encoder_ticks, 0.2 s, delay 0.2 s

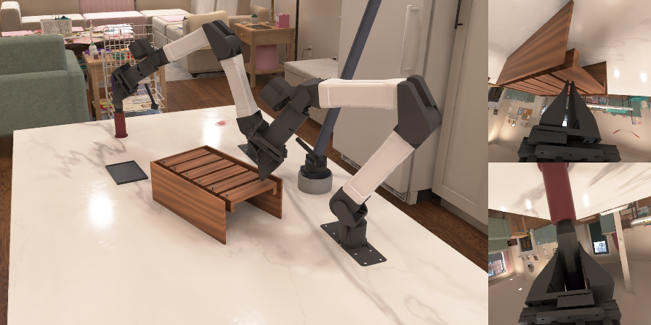R joints -46 18 98 6 72 -11, 461 -648 897, 78 -36 -51, 42 91 0, 30. L joints 55 -33 131 48 107 23, 220 130 890, 55 -28 -79, 45 89 0, 5. Camera 699 1231 1443, -33 -86 -40, -93 36 0
1527,2258,3160,2118,2868,1926,30,2673,1674,3537,2588,3265,2306,5

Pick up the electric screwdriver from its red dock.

1527,2250,3066,2235,2868,1926,20,2673,1669,3552,2579,3265,2307,5
